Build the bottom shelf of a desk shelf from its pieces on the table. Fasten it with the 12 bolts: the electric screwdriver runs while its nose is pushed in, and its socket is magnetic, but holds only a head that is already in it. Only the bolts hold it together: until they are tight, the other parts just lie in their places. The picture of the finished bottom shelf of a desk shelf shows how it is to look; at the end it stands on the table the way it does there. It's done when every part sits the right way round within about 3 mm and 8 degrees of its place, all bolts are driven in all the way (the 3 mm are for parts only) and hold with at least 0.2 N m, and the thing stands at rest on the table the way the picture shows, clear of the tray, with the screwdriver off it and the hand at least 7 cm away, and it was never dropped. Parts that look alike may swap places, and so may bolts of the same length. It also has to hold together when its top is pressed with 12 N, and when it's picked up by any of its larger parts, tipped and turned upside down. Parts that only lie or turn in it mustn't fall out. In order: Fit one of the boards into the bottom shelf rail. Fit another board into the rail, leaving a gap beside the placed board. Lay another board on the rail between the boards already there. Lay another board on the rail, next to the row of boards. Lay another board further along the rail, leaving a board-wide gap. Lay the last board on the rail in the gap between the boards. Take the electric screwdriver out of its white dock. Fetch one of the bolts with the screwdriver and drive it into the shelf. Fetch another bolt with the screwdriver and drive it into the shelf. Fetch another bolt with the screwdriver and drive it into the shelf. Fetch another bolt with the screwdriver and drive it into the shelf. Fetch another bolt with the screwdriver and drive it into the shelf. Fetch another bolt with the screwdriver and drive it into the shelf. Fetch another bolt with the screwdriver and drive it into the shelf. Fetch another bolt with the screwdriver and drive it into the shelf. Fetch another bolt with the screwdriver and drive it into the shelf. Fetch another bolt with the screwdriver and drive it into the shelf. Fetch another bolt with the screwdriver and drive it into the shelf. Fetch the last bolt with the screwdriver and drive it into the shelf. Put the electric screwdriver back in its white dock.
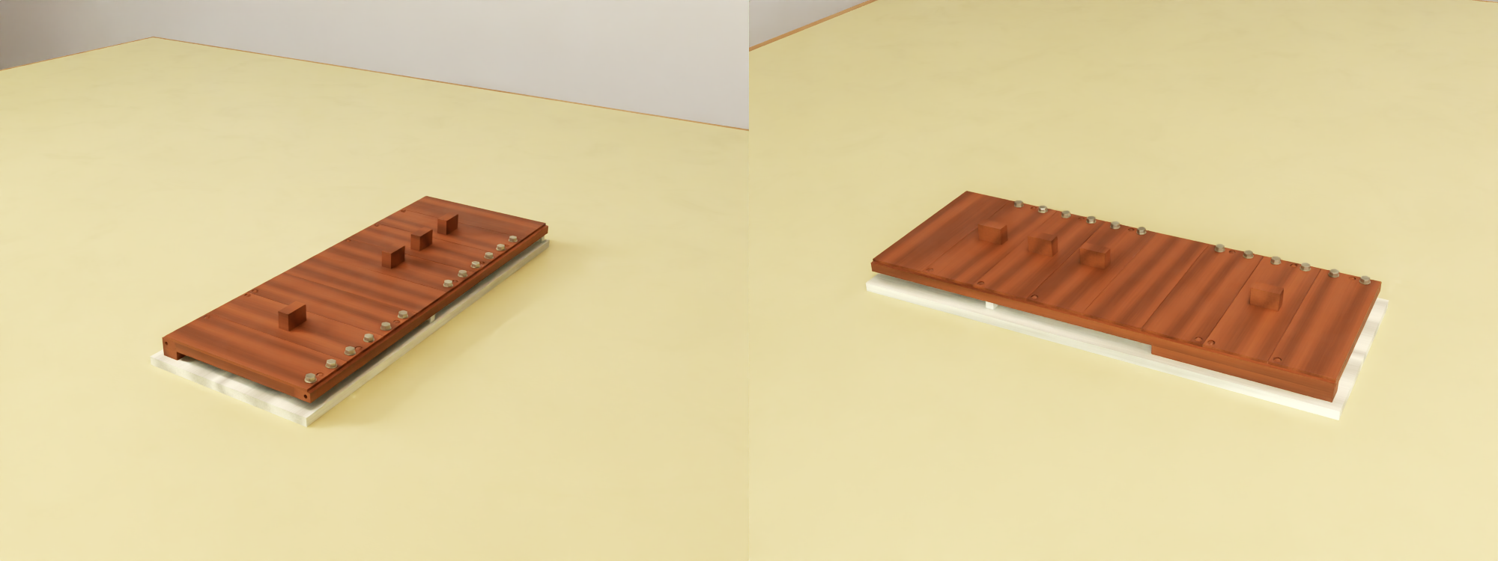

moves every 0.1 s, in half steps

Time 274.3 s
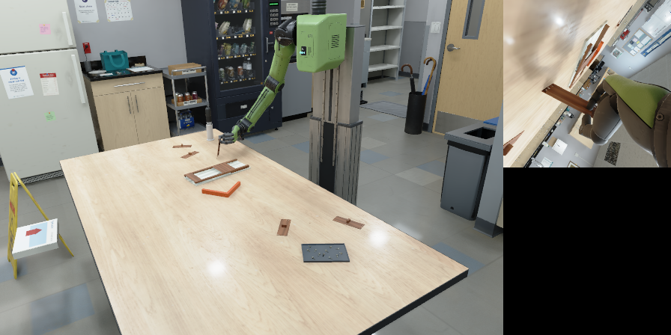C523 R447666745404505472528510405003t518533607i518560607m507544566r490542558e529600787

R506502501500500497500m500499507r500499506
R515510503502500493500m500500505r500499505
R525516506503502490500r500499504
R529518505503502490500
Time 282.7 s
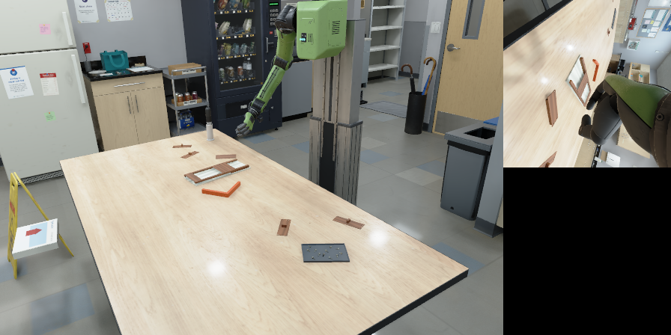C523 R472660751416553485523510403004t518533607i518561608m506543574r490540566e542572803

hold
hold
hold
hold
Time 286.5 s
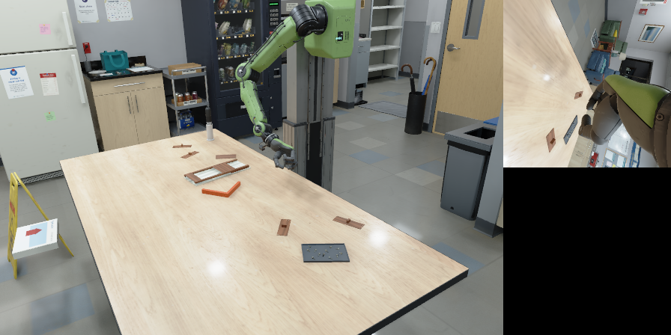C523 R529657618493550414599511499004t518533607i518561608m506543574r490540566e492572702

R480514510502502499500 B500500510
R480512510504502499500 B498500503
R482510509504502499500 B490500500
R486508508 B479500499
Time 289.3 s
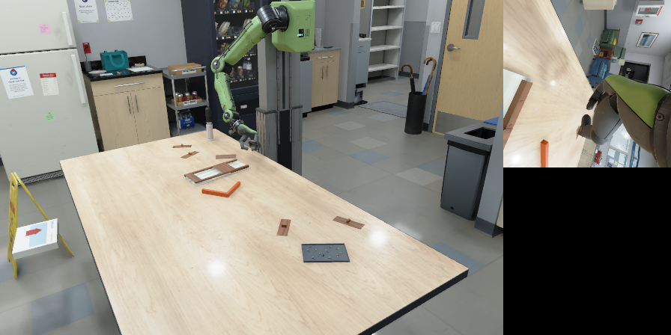C523 R491660686493552415599510498004t518533607i518561608m506543574r490540566e458572767

hold
hold
hold
hold
hold
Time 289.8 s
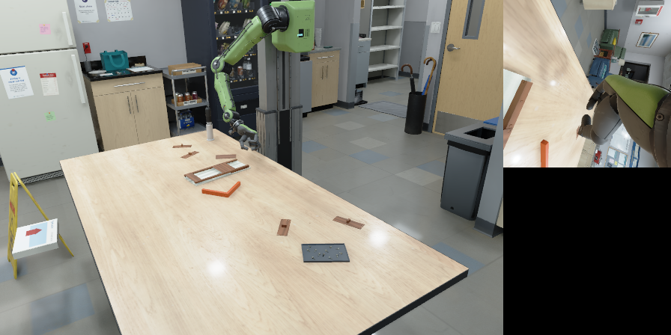C523 R491660686493552415599510498004t518533607i518561608m506543574r490540566e458572767

R498502504503502498500t499492500i498508499
R493506511508506494500t499485501i498516499
R486512518514510489500t497489499
R483516524519516482500t499492500i499508500
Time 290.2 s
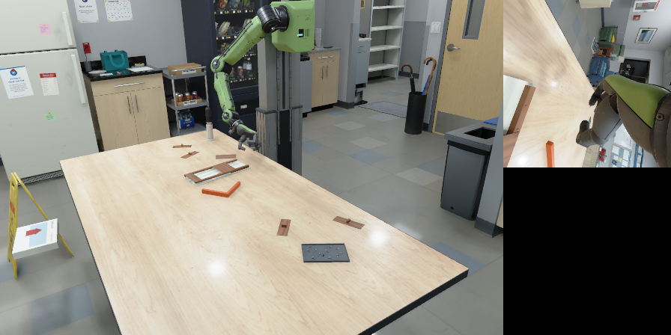C523 R489662688492557418600506495023t516521607i516574607m506543575r490540566e458571768

R481518528522518480500t499497499
R481518530522518480500
R479518532522520480500t500499500
R479516532524520482500
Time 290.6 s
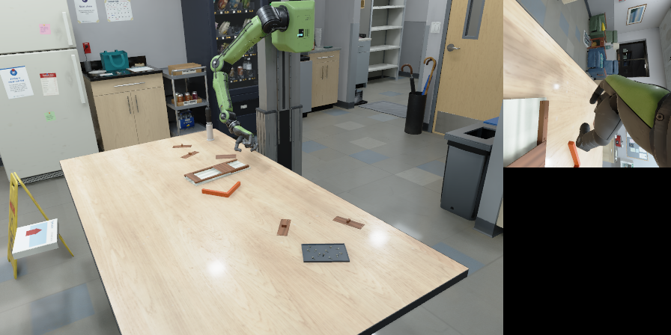C523 R485666695491571430598493481027t516518606i516576607m506543575r490540566e457570769

R479516532524520482500
R478516530522520483500
R478516530521522481500
R481514530521522481500
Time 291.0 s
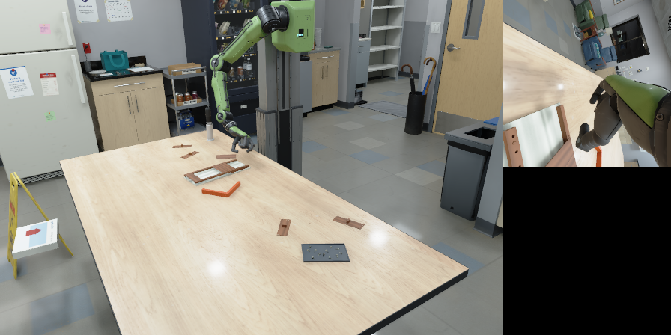C523 R481670701492581442593486467027t516518607i516576607m506543575r490540566e456569770

R479514532522522483500
R479514532522524483500
R477514533522524483500
R479512532521524484500
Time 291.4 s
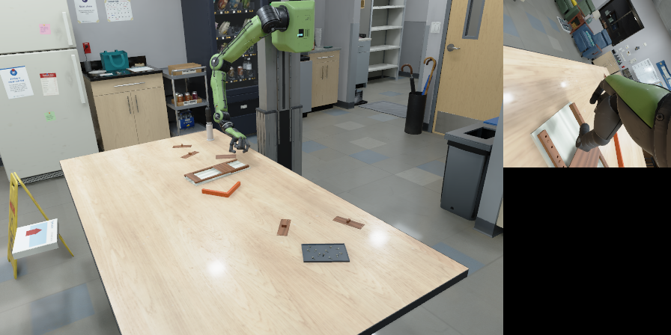C523 R476674709495591459582481447027t516518607i516576607m506543575r490540566e456569772

R477512533521524484500
R479512532521524484500
R479510532521524484500
R479510532519526485500
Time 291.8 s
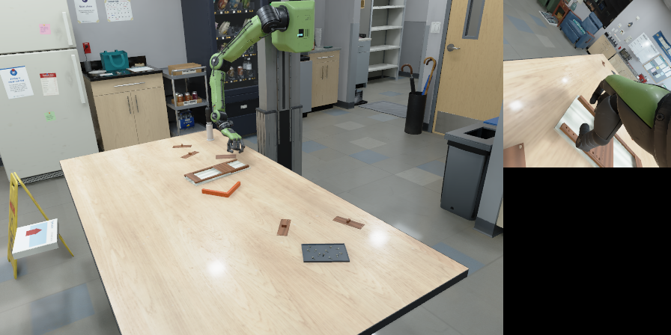C523 R471676717500597474569481430027t516518607i516576607m506543575r490540566e456568773

R477510533519526485500
R477510533519526485500
R479508532520526487500
R479508532520526487500
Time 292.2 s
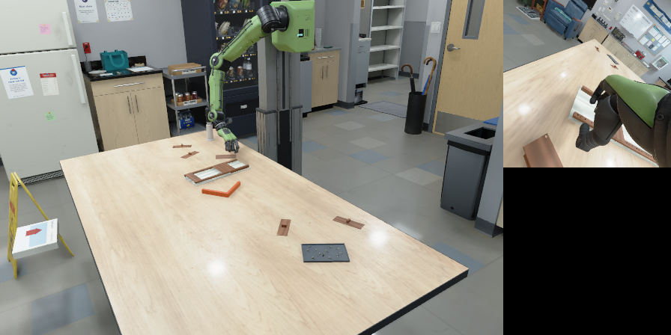C523 R467678724507599487552485416027t516518607i516576607m506543575r490540566e456567774

R477508533517528486500
R477506533517528486500
R479506532517528486500
R479506532517528486500
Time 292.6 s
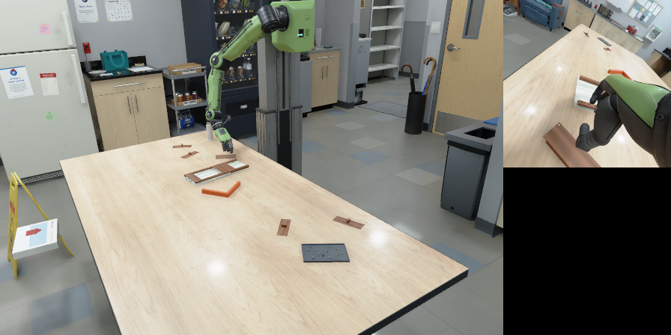C523 R463680731516599498533493406027t516518607i516576607m506543575r490540566e456567776

R479506532517528489500
R479506532517528489500
R482504529514526489500
R486504524511522491500
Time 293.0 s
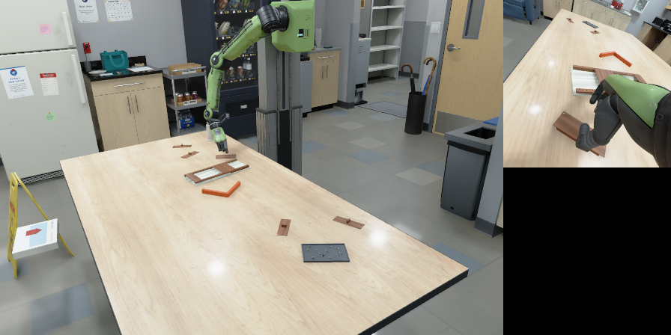C523 R459681738524597505515501401027t516518607i516576607m506543575r490540566e457567777

R489502516508514494500
hold
hold
R502500499501500502500
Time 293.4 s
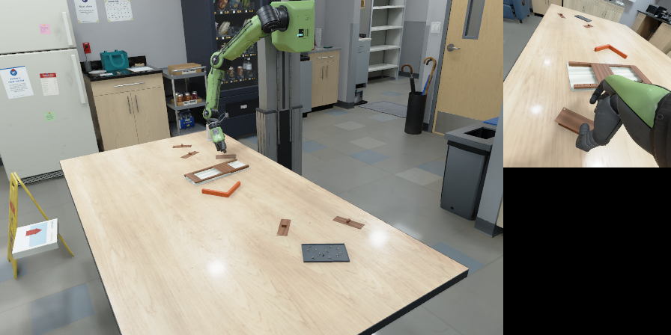C523 R457681740528596507507505400027t516518607i516576607m506543575r490540566e457566778

hold
R500500500500500500500
hold
hold
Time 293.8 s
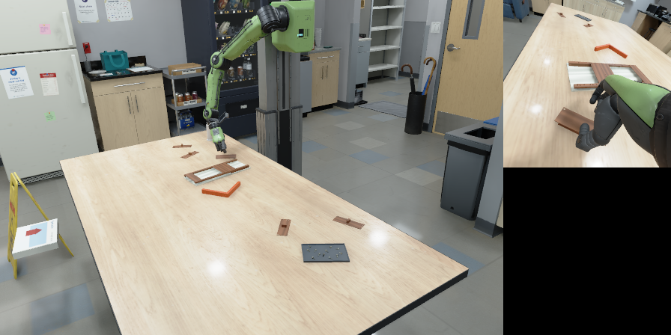C523 R458681740527596507506506400027t516518607i516576607m506543575r490540566e457566778

hold
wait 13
R500512503500502503500
R502536509499504508500
R505546509499506508500
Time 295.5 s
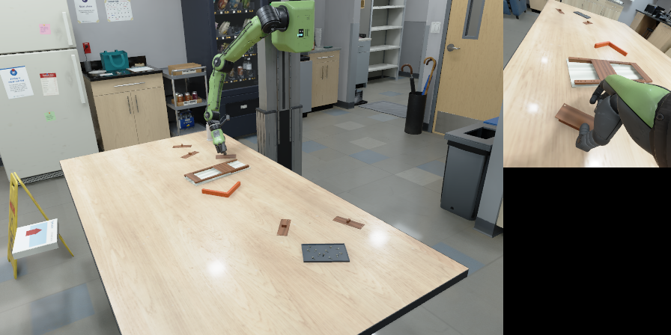C523 R458686741524597506504505400027t516518607i516576607m506543575r490540566e459569778

R502538506499504508500
R500524500501502507500
R499516498
R500512500500502503500
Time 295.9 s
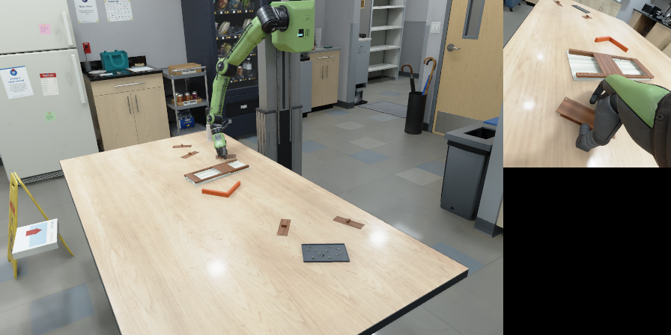C523 R457691742521598506502505400027t516518607i516576607m506543575r490540566e464575776

R500508503
R500504500
R500504500
R500504500501500502500
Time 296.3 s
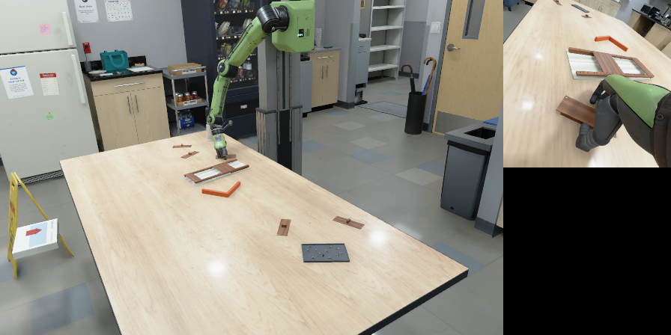C523 R457692741520598505502505400027t516518607i516576606m506543575r490540566e465576775

hold
Ri500501502
Ri499502503
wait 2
Ri499503503
Ri499504503
hold
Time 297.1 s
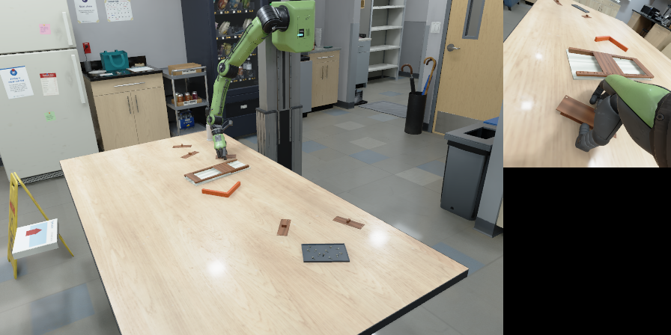C523 R457692741520598505502504400027t516517607i517575606m506543575r490540566e465577775

Rt500504500i499499503
Rt500503499i500499501m500500499
Rt500505499i500497500m500500497r500500497
Ri500497500
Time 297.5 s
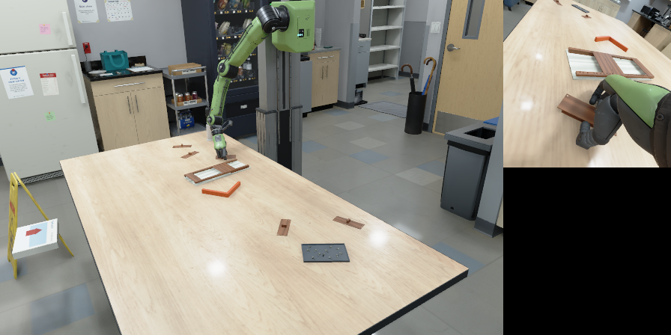C523 R457692741520598505502504400022t516521606i517573606m506543573r490540564e465577775

R501502507m500500497r500500497
Ri500498501m500500497r500500497
Rt500502500i500497501m500500497
Rm500500497r500500497
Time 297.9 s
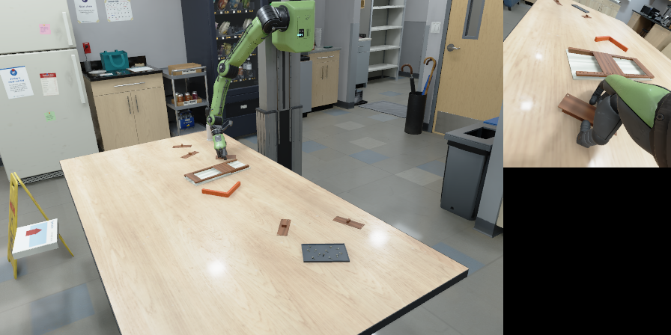C523 R457692741520598505502504400020t516523606i517573605m506543569r490540561e465577775

Rm500500497r500501497
R501500507m500500497
hold
R501498507i500496501m500501498r500501499
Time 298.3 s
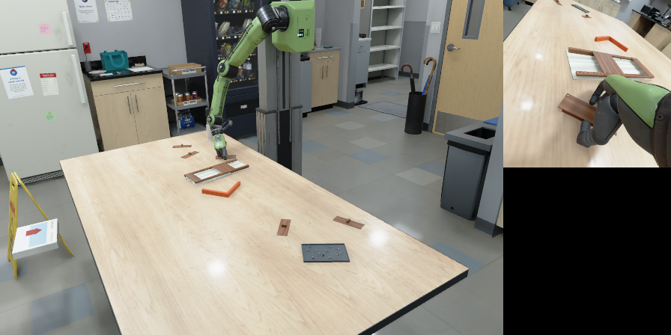C523 R457692741520598505502504400020t516523606i517573606m507544566r490541558e465577775

R501496507
Rt501502499
R501496504t501503499
R500492503502500499500i501496499
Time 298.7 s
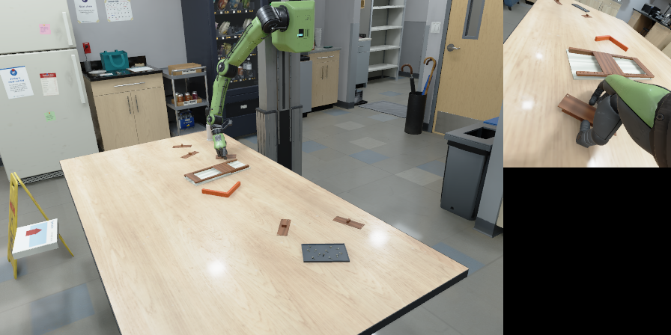C523 R457691742520598506502505400021t517523606i517572607m506544565r490542557e465576776

R500488503500500497500
R500484500499498496500
R501480502501498494500
R500472500501498494500
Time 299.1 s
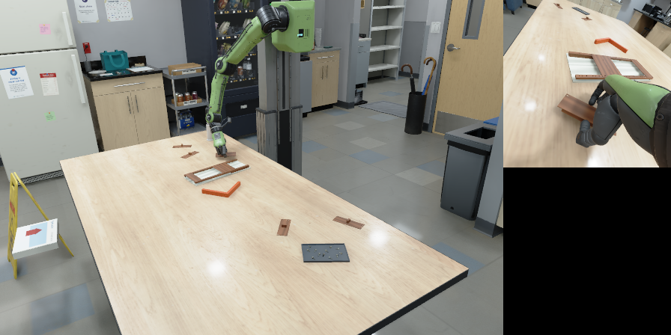C523 R457688742523597506503505400021t517522606i517572607m506544565r490542557e462573777

R500468500501498492500
R500478500501498494500
hold
R502498499
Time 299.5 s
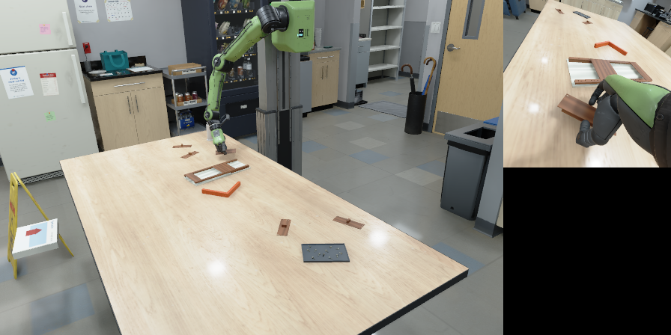C523 R457684742526596507504506400021t517522606i517572607m506544565r490542557e459569778

hold
hold
Rt499504500
hold
Ri500495498
